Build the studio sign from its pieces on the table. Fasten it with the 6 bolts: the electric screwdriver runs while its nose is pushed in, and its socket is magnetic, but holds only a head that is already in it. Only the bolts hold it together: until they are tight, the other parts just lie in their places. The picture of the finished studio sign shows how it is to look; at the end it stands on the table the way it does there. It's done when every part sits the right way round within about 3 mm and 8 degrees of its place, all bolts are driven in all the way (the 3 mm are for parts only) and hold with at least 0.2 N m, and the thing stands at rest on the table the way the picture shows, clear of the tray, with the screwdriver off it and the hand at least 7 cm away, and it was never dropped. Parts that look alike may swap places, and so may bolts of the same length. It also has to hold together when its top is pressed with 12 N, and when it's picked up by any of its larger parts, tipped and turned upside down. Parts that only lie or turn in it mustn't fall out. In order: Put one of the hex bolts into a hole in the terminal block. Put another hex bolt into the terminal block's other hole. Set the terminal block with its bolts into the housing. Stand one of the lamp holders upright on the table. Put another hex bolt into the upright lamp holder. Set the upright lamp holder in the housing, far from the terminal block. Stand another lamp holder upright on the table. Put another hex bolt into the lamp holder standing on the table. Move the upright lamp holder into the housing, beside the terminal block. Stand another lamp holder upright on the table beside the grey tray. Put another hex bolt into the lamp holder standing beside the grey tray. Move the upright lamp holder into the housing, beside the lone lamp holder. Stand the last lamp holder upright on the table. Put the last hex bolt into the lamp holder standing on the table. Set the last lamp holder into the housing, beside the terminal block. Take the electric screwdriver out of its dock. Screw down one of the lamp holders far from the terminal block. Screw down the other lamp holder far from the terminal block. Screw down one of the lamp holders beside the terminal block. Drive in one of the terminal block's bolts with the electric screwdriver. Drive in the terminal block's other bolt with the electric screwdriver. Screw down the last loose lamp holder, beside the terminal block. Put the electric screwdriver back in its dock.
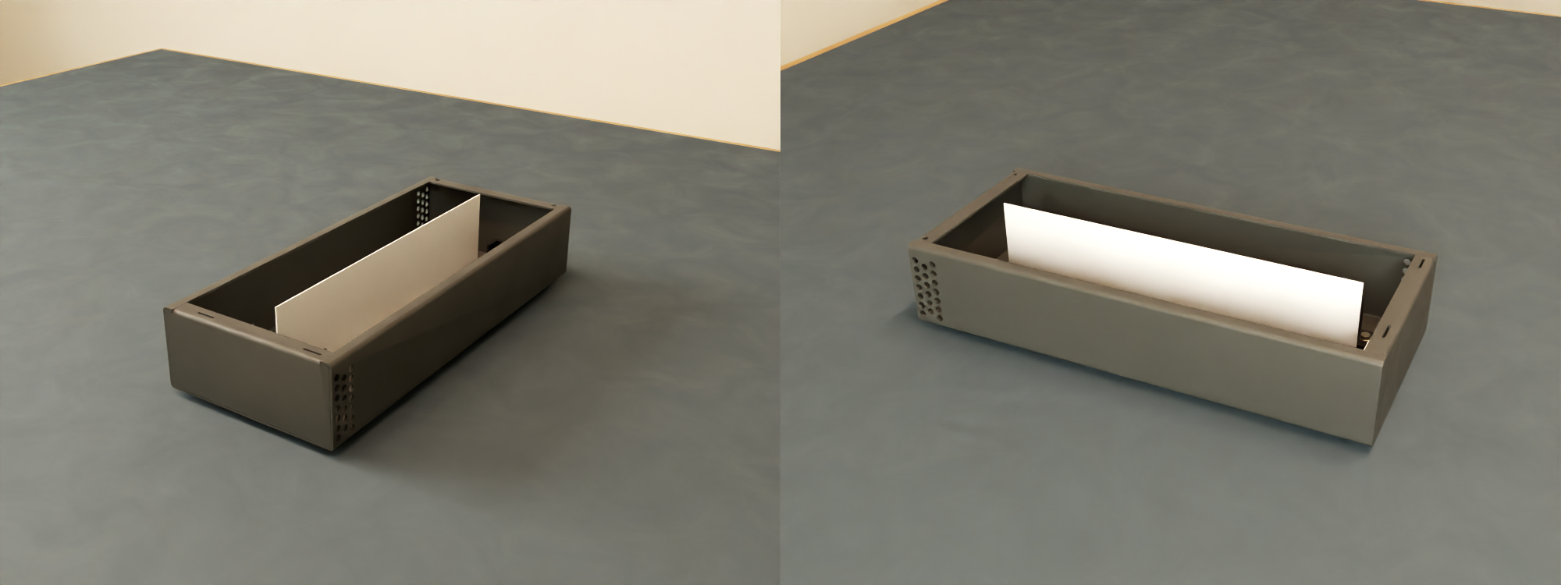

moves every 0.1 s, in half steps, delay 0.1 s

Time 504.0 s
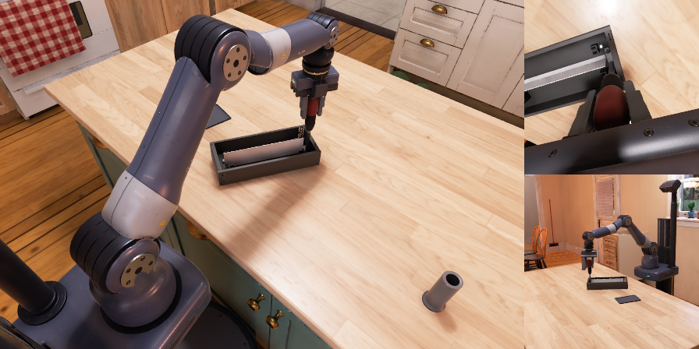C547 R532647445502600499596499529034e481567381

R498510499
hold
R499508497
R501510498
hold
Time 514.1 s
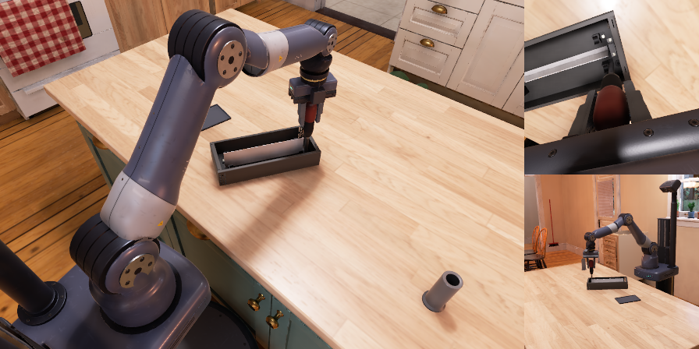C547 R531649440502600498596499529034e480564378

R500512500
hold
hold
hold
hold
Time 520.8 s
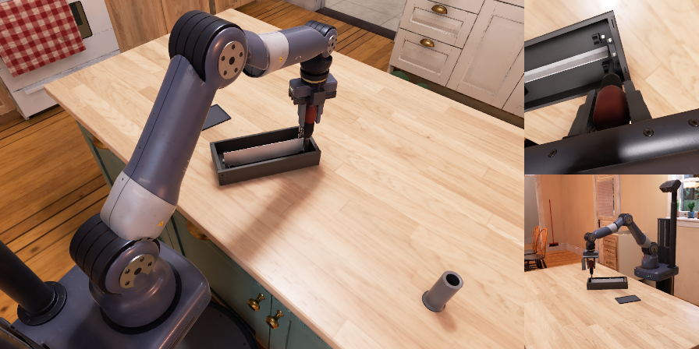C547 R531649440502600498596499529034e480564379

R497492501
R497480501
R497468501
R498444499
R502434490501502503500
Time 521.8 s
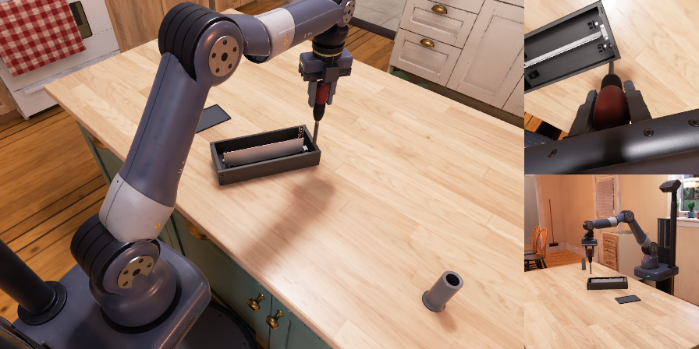C547 R536628432501600499598499522034e479559372

R549470412500520500500
R548474410500518500500
R547478411500518500500
R546480413500520500500
R546484413498520499500
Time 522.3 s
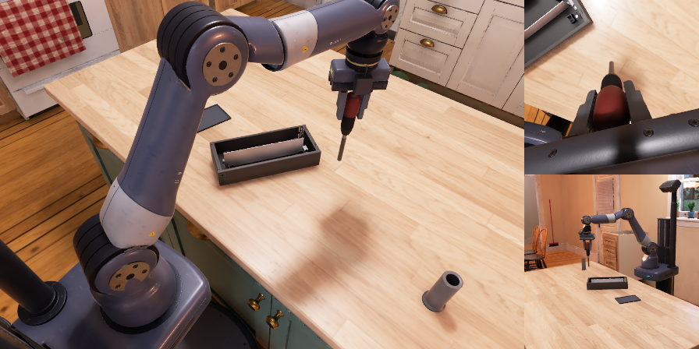C547 R550621409500600499600500504034e481554360

R549486412498520499500
R550488415500518500500
R550490415500518500500
R550492415500520500500
R552494416500520500500
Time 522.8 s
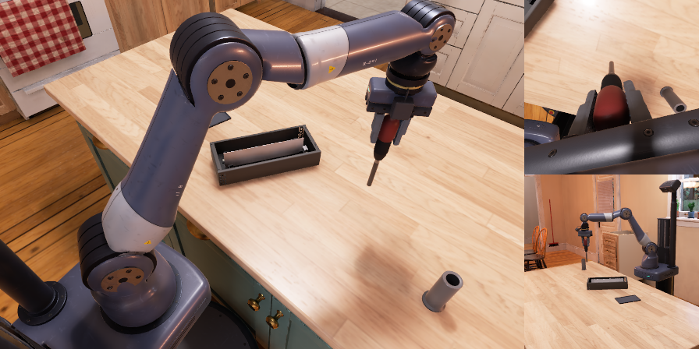C547 R564618385500600499599500486034e487554351

R553496414500520500500
R552498411498518499500
R551498407499518497500
R551502407501520498500
R551504409500520500500
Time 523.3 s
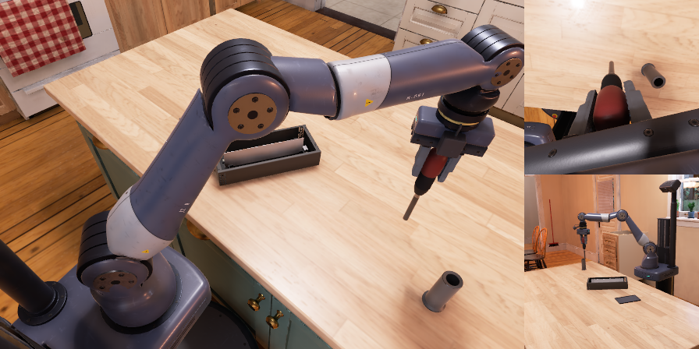C547 R578618361500600499595500468034e495558343

R550506410500520500500
R548506414500520500500
R543508425500518500500
R539508436498514499500
R526506455498510499500
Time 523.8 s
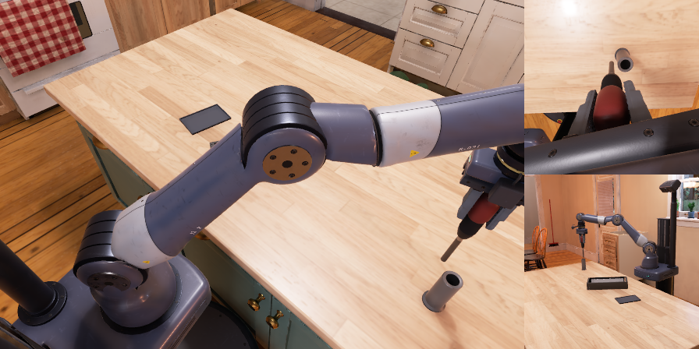C547 R592620339499600500588500452034e507568334

R513504471500506500500
R504500486501504498500
hold
hold
hold
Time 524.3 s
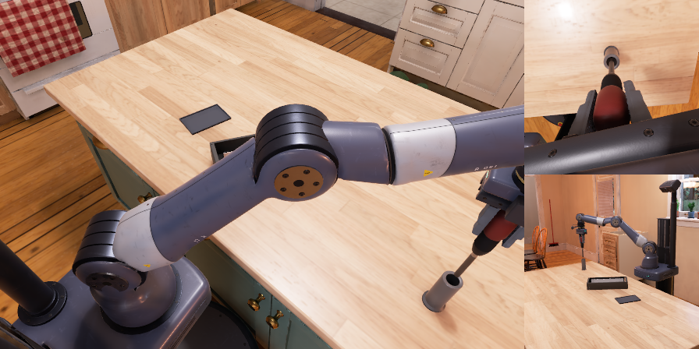C547 R595621333500600499585500448034e511573331

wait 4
R496500500
R496504500
R497510501
R500518500
R500528500
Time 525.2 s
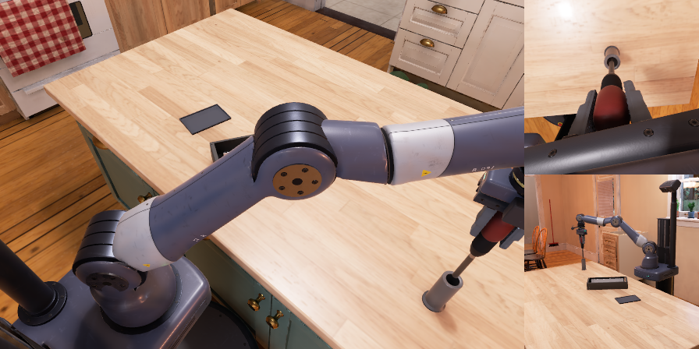C547 R595623333500600499585500448034e511572331

R499534497
R496540498
R497546501
R499550502
R499548502
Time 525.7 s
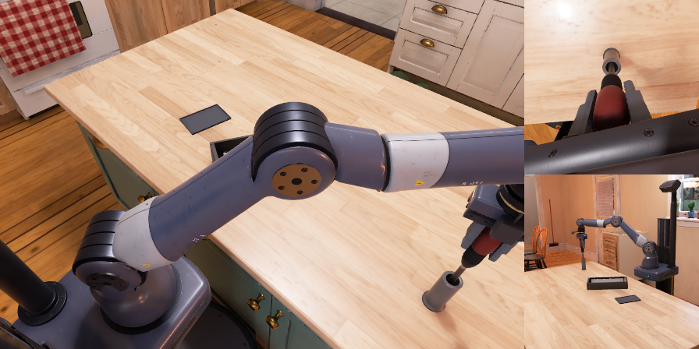C547 R595634333500600499585500448034e511572331

R497540501
R497534503
R497524501
R496514500
R496504498
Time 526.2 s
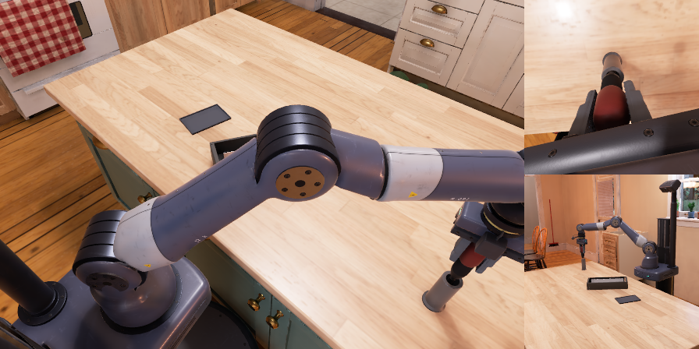C547 R595645334500600499585500448034e512573331

R498498499
hold
hold
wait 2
R497500501
R497504501
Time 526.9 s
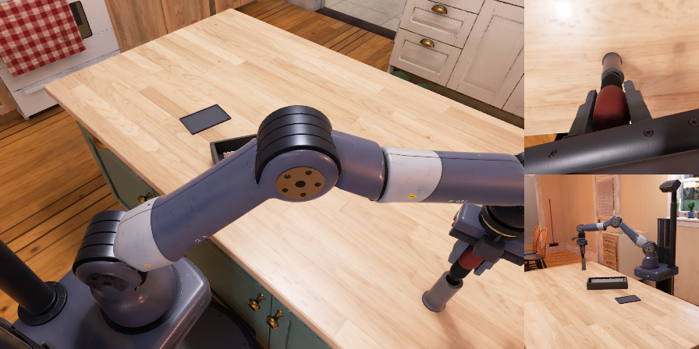C547 R595646334500600499585500448034e512573331

R498506499
R498506499
R496506498
R496508498
R498512499
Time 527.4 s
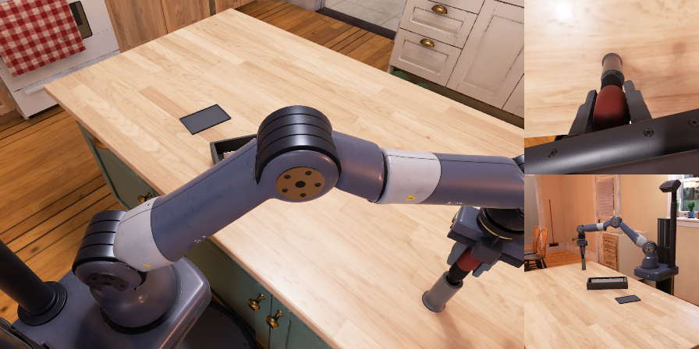C547 R595648334501600500585499448034e512573331

R498498499500500500500
hold
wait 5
R498496499
R498492499
hold
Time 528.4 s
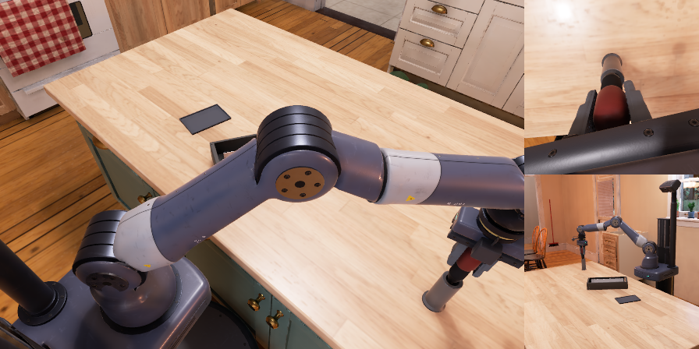C547 R595648334501600500585499448034e512573331

R496498498
R496504498
R498504499
R500504500
R498504499
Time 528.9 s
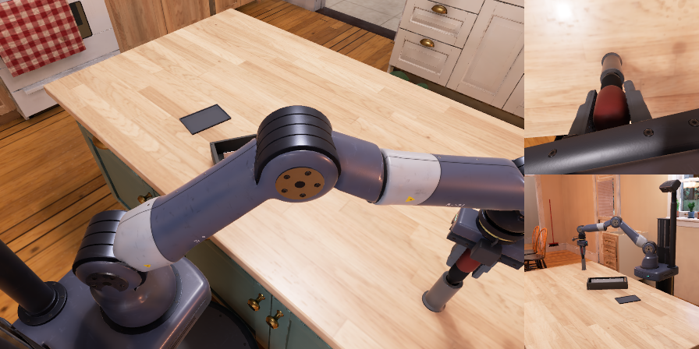C547 R595648333501600500585499448034e512573331

R497504501
R499504502
R499506502
R499506502
R499496502500500500500
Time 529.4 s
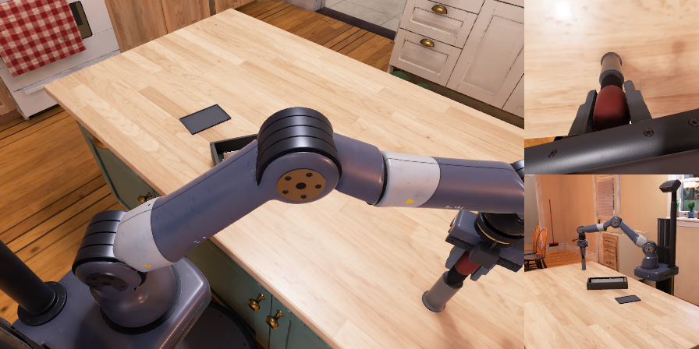C547 R595650333500600499585499448034e512574331

hold
hold
hold
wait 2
R498498499501500498522
hold
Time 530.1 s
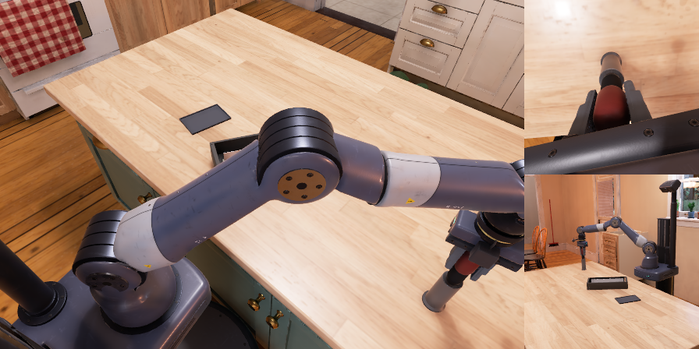C547 R595650333500600499585499448034e512574331

hold
hold
hold
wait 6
R499496502
R497476501
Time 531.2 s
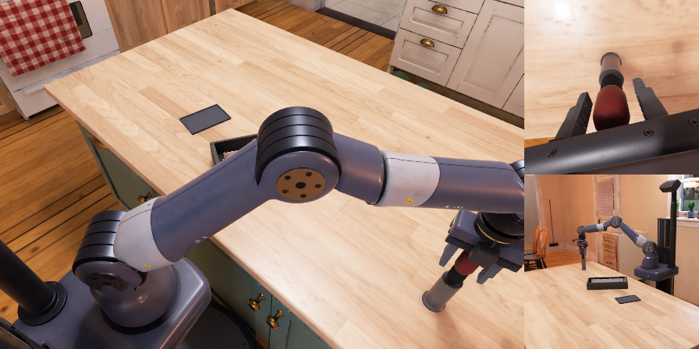C547 R595650333501600499585499448056e512574331

R497448501
R497432501
R497432501
R498432499
R498436499
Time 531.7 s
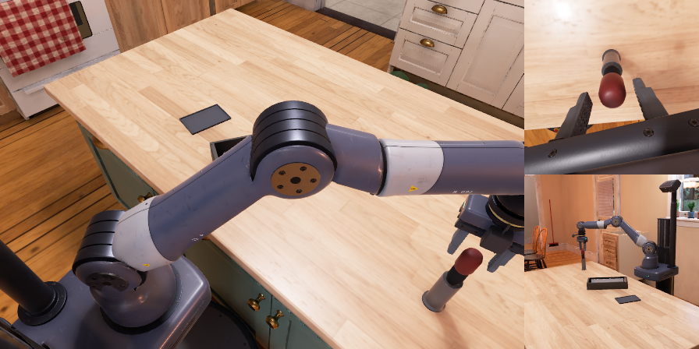C547 R595637333501600499585499448056e510571331

R498460499
R498484499
hold
hold
hold
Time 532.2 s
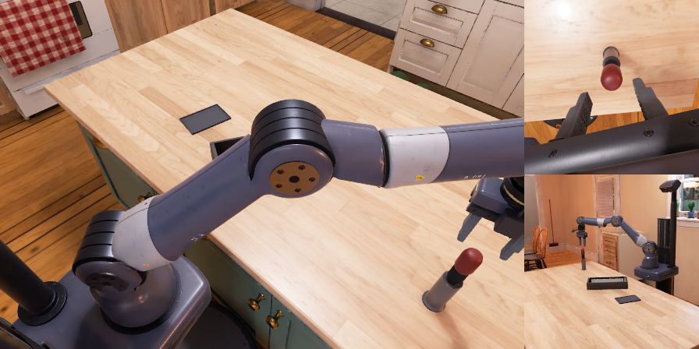C547 R595628333501600499585499448056e510571331

hold
hold
hold
hold
hold
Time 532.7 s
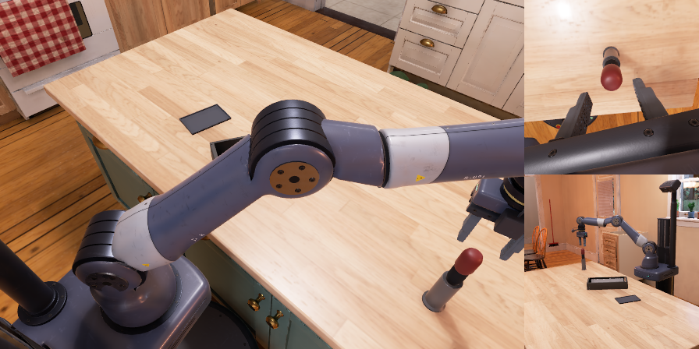C547 R595628333501600499585499448056e510571331

hold
hold
hold
hold
hold
